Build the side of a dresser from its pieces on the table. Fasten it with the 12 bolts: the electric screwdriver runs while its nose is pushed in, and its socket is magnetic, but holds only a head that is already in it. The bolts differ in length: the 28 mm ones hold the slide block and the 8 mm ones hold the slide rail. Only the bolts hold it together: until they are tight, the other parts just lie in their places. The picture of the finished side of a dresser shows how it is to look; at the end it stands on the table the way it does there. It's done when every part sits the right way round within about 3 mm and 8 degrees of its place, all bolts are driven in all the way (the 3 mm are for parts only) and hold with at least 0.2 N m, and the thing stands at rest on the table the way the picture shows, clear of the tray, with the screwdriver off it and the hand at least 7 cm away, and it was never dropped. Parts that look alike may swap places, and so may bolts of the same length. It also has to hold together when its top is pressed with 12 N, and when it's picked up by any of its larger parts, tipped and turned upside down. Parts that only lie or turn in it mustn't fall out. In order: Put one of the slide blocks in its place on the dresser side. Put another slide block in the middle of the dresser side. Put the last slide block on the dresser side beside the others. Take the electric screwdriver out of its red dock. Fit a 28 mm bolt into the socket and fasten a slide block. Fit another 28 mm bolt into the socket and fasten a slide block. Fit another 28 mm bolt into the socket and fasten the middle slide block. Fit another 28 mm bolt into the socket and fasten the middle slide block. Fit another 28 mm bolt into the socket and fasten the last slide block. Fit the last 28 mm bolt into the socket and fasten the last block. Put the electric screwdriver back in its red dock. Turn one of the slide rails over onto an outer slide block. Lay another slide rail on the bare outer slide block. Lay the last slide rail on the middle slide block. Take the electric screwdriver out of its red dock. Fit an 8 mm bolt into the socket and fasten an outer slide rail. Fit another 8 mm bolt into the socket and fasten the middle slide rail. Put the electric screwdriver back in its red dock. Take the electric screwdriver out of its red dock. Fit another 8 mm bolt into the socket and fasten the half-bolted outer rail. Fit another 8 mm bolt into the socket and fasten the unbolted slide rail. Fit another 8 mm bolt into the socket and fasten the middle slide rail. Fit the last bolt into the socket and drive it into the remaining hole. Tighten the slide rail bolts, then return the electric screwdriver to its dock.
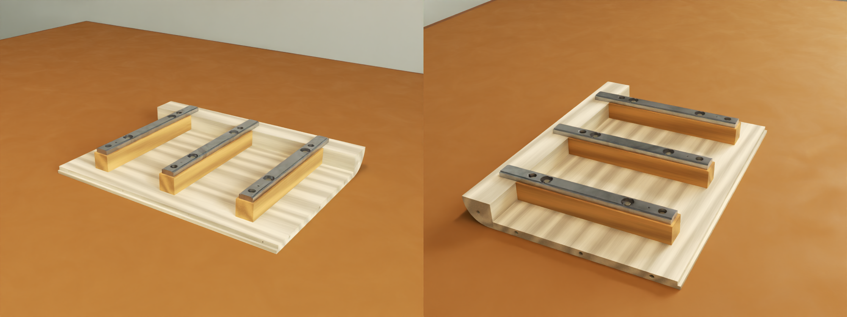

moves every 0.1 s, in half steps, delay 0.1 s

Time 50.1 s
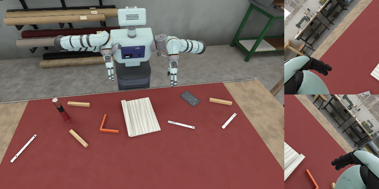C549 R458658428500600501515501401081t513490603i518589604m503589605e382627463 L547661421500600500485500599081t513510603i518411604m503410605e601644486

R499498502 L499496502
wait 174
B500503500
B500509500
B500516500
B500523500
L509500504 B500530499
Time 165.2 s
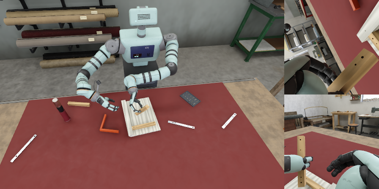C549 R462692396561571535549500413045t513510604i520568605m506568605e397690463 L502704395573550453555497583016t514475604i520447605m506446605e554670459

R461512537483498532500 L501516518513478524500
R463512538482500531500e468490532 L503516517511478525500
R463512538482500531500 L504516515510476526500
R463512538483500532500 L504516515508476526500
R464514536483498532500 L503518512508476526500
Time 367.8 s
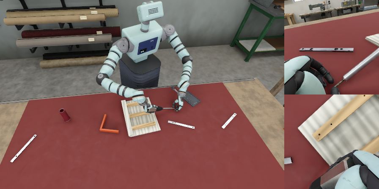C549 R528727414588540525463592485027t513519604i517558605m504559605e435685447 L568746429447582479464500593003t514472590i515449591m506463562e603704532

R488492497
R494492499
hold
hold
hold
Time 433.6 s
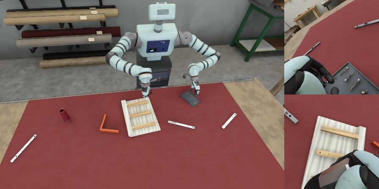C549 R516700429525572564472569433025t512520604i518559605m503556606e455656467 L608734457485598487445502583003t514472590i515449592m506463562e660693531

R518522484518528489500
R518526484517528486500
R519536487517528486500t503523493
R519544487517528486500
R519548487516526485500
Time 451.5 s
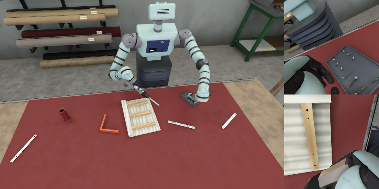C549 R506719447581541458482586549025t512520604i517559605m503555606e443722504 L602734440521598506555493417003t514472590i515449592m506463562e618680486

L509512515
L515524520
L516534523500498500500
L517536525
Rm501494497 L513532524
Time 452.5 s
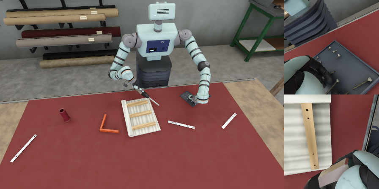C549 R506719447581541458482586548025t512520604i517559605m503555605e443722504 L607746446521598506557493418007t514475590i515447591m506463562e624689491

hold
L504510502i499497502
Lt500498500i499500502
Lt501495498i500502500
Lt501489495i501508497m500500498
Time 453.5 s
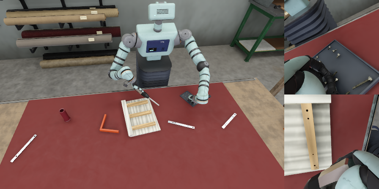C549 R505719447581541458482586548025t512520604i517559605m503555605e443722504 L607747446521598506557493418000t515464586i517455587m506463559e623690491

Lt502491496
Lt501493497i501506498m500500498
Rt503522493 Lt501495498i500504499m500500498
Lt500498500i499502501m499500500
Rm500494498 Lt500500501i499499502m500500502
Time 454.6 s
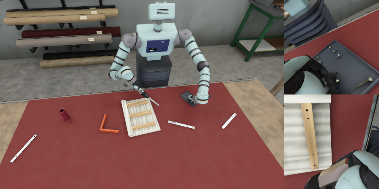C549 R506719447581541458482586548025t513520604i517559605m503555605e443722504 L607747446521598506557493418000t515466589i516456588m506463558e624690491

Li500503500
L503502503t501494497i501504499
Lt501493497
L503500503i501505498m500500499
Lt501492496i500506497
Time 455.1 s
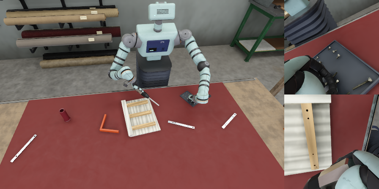C549 R506719447581541458482586548025t513520604i517559605m503555605e443722504 L607747446521598506557493418000t515465589i517456589m506463558e624689491

L501500503t501492496i500507497
L501500503t501491495m500500499
Li501508496
Rt501522493 Lt501491495
L503498503i498506497
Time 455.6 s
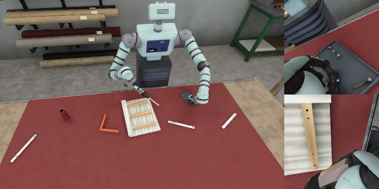C549 R506719447581541458482586548025t513520604i517559605m503555605e443722504 L607747446521598506557493418000t515464589i519458589m506463556e624689491

L503496503t502494497i499505498
L501492503t502495498i500504498
Rt502522493 L500486504t502494497m500500501
L500496504t503493497i501506497
Lt503492496
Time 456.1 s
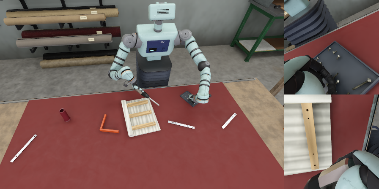C549 R506719447581541458482586549025t512520604i517559605m503556605e443722504 L607745446521598506557493418000t513464589i517457590m506463556e625689492

Li501507496
Lt503491495i502508495
Lt503490495m500500499
Lt503490494i502509494
Rt503522493 Lt503489494i502510494
Lt503489493
L499496502t504488493i503511493
L500490500t504487492m500500499
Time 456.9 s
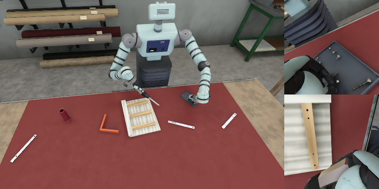C549 R506719447581541458482586548025t512520604i517559605m503556605e443722504 L607746446521598506557493418000t513464590i516457591m506463556e625689492

L499486502i503512492
L500486504t504486491i503513491
L500488504t504485490m500500499
Li503514490
Lt504484489
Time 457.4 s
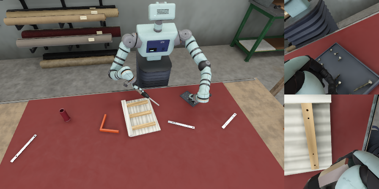C549 R506719447581541458482586548025t513520604i517559605m503556605e443722504 L607744446521598506557493418000t513464590i516457591m506463555e626688491

Li503515489
Lt505483488m500500499
Li504516488
Lt505482487m500499499
Li504517487
hold
Lm500500499
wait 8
Lt504488491i503511491m500501503
Lt502500497i500501497m500501505
Lt502507500i499494500m500501505
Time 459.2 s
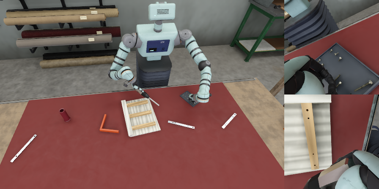C549 R506719447581541458482586549025t513520604i517559605m503556605e443722504 L607744446521598506557493418000t513463590i516457591m506463554e625688491

Lt502508501i499493501m499500507
hold
hold
Lm500500502
L500494504
Rt502522493
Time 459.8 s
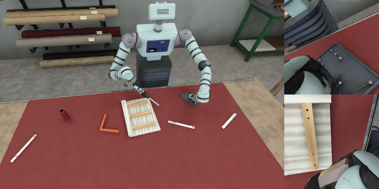C549 R506719447581541458482586549025t513520604i517559605m503556605e443722504 L607744446521598506557493418002t515471591i515450592m505463562e625688491

L498492504
L497484501
L495474496501500503500
L489464486505500504500
L482458477506500505500
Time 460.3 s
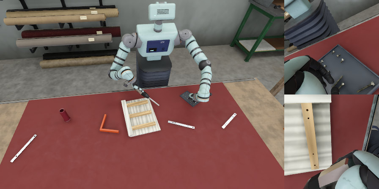C549 R506719447581541458482586549025t513520604i517559605m503556605e443722504 L607741446520598506557493418003t515472591i515450592m505464563e626686491

L480464476506500505500
L482474481505500502500
L491484491
L499492502500500500500
hold
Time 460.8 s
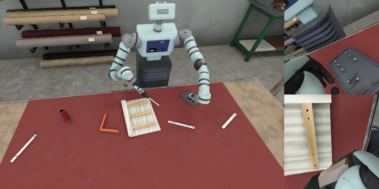C549 R506719447581541458482586549025t513520604i517559605m503556605e443722504 L602734440517598512557500418003t515472591i515450592m505464563e613679484

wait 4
Rm500495499
hold
hold
Rm500495498
hold
hold
hold
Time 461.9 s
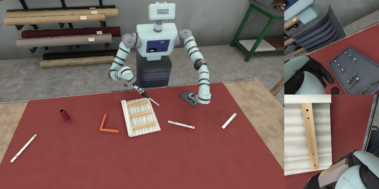C549 R506719447581541458482586549025t513520604i517559605m503555605e443722504 L602734440517598512557500418003t515472591i515450592m505464563e613679484

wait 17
Rt501522493
hold
hold
Rt502522493
hold
hold
Rt503522493
hold
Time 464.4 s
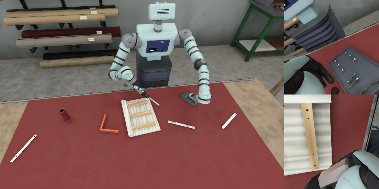C549 R506719447581541458482586549025t511520604i517559605m503556606e443722504 L602734440517598512557500418003t515472591i515450592m505464563e613679484

hold
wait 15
Rt503522493
hold
hold
hold
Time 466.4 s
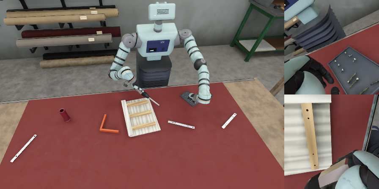C549 R506719447581541458482586549025t512520604i517559605m503555605e443722504 L602734440517598512557500418003t515472591i515450592m505464563e613679484

hold
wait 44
L502498510500494500500
L504502515499488502500
L505510522499480502500
L509518528499472502500
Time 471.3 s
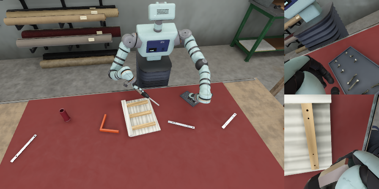C549 R506719447581541458482586549025t512520604i517559605m503555605e443722504 L603735441516598513562500422003t515472591i515450592m505464563e616680485

L512522532500468504500
L516524533499464506500
L516524533498464504500
L512522532498468504500
L508520526498474504500
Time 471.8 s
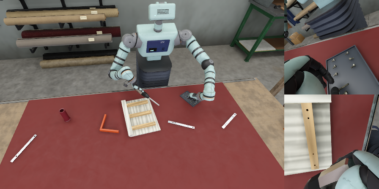C549 R506719447581541458482586549025t512520604i517559605m503555605e443722504 L606742449509598516583501445003t515472591i515450592m505464563e633687495

L507520519499480502500
L504518511
L502514505499496502500
L499510502
L498506504500500500500
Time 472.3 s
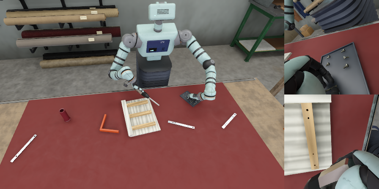C549 R506719447581541458482586549025t512520604i517559605m503555605e443722504 L607747452505599516590502456002t515472590i515450592m505464563e638692501

hold
Lt499500501
Lt500499500i500501500
Lt500496499i501504498m500500498
Lt500492497i501507496m500500497
Lt500492497i501508496
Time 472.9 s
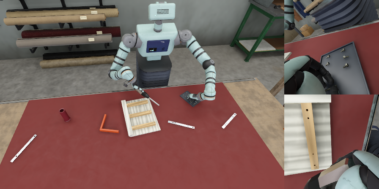C549 R506719447581541458482586549025t512520604i517559605m503555605e443722504 L607747452506599516590502456000t515469589i516452590m505464561e638692501

Lm500500497
Lt501495499i501505499m500500497
hold
L501498503t501494498i501506498m500500497
L501498503i501506497
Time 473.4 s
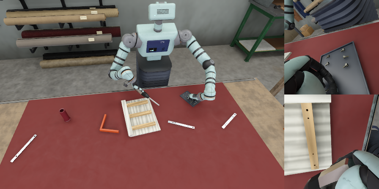C549 R506719447581541458482586548025t512520604i517559605m503555605e443722504 L607748452505599516590502456000t515467588i516455590m505464557e638693501

Lt501493497m500500497
hold
L500498504i501507497m500499498
hold
L503498503
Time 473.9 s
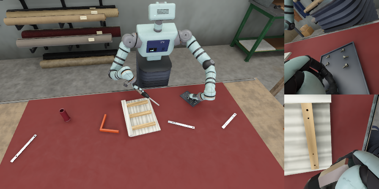C549 R506719447581541458482586549025t512520604i517559605m503555605e443722504 L607747452505599516590502456000t515466589i517455590m505463553e638692501

hold
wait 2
L499498502
L499496502
hold
hold
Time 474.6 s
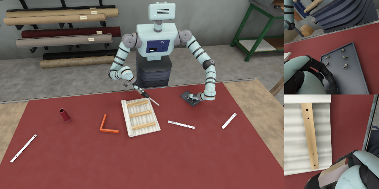C549 R506719447581541458482586549025t512520604i517559605m503555605e443722504 L607747452506599516590502456000t515466589i517456591m505463553e638692502

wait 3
Li500506495
hold
Li501506496
L500496504
L503496508
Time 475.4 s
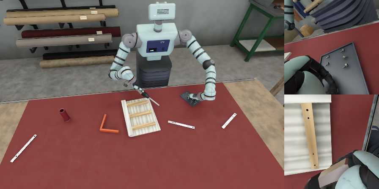C549 R506719447581541458482586549025t512520604i517559605m503555605e443722504 L607747452506599516590502455000t515466589i516455590m505463553e638692501

L507498510500502500500
L507498510500506500500t501492496i499507496
L508496512500512500500
L507496514500516500500t502494497i500506496
L509498515500518500500t501498499i501503499
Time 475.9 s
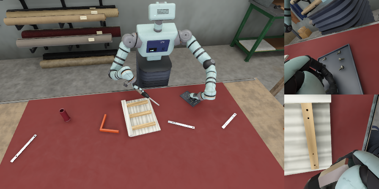C549 R506719447581541458482586548025t512520604i517559605m503555605e443722504 L609747454506599516587502451000t515466589i516455591m505463553e639692502

L509496513500520500500t500501500i501500500
L508496512500516500500t500502500i501498500
L505496509500510500500t500502500i501497500
L502496505500506500500t500503500i500496500m500501502
L501492503t500503501i499496501m500500505
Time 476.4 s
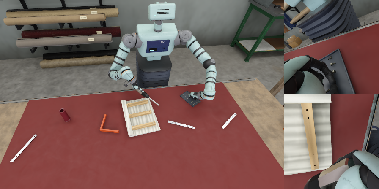C549 R506719447581541458482586549025t512520604i517559605m503555605e443722504 L611747457508599515579502439000t515468590i518454591m505463553e640692502

L498484499m500501506
L495476491499500497500t499502501i498498501m500500505
L488468473498502495500m500500504
L479460455499502493500m500500503
L473458444498502490500i499500500
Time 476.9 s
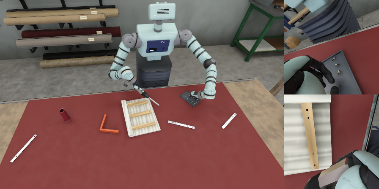C549 R506719447581541458482586548025t512520604i517559605m503555605e443722504 L610743453510599514578501437002t515471591i516450592m505463560e638689499

L470460440496502489500
L475466454495502491500m500500501
L484476473496502494500
L492486488
hold
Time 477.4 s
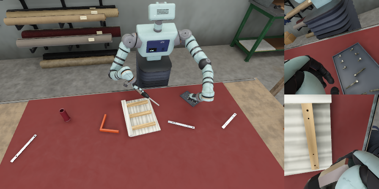C549 R506719447581541458482586549025t512520604i517559605m503555605e443722504 L603734440518598512577494436002t514471591i515450592m505464562e623681488

hold
hold
hold
hold
hold
hold
hold
hold
hold
hold
hold
hold
hold
hold
hold
hold
hold
hold
hold
hold
hold
hold
hold
hold
hold
Rt502522493
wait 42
L502498505
L502504510
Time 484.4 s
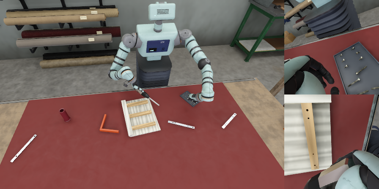C549 R506719447581541458482586549025t512520604i517559605m503555605e443722504 L603734439518598511577493436002t514471591i515450592m505464562e622680487

L504510515
L510520522500498500500
L512528527
L511532529500498500500
L508532526500496500500
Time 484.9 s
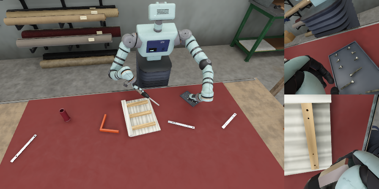C549 R506719447581541458482586549025t512520604i517559605m503555605e443722504 L605740443518598511577493437002t514471591i515450592m505464562e628686492

L507528519
L505522513
L503516508
L500510504
L501506503
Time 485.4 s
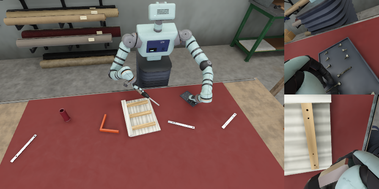C549 R506719447581541458482586549025t512520604i517559605m503555605e443722504 L607747447518598512578493438002t514471591i515450592m505464562e629689494

L501504503
hold
L502504501
Lt501497499i500502500
Lt501491496i501507497m500500498
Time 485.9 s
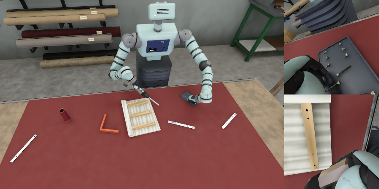C549 R506719447581541458482586548025t512520604i517559605m503555605e443722504 L607747447518598512578493438001t515471590i516451591m505464562e628689494

Lt502486492i502512493m500500497
Rt503522493 Lt501487493i502511494
Lt501487493i502512493m500500497
L502500505t502486492i502513492
Lt502485491i502514491m500500497
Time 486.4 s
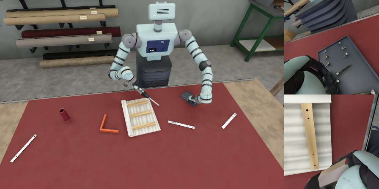C549 R506719447581541458482586548025t512520604i517559605m503555605e443722504 L607748446518598512578493438000t515466588i517455589m505464559e628690493

Rt502522493
Lm500500497
hold
L500502504m500500498
Lm500499498
hold
L500500504
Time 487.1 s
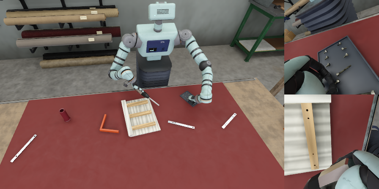C549 R506719447581541458482586548025t512520604i517559605m503555605e443722504 L607747447518598512578493438000t515466589i516455590m505463554e628690494

Lm500499499
L500498504i503514490
hold
L501496503
L501496503
hold
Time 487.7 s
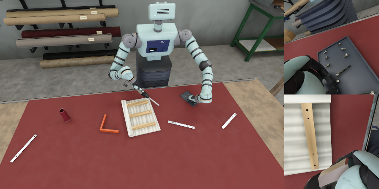C549 R506719447581541458482586548025t512520604i517559605m503555605e443722504 L607747447518598512578493438000t515465589i516455590m505462553e629690494

L498496504
L500494504
hold
hold
L499494502
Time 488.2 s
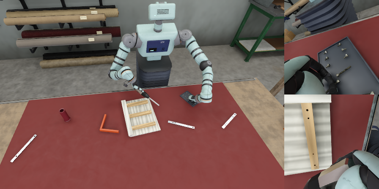C549 R506719447581541458482586548025t512520604i517559605m503555605e443722504 L607747447518598512578493438000t515465589i516455590m505462553e629689494

L499492502
L500490504
L500488504
L500486504
L500486504
